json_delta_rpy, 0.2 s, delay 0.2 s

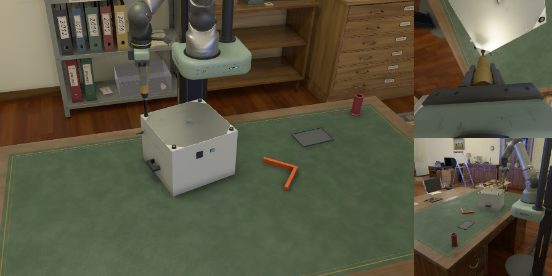R 461 -331 342, -1 0 -100, 98 -18 -1, 34. Base. Camera 1849 -535 1065, -78 25 -57, 29 96 2

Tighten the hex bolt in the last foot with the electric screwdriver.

{"arm": {"position": {"x": -1.6, "y": 4.2, "z": 16.2}, "grip": 0.22}}
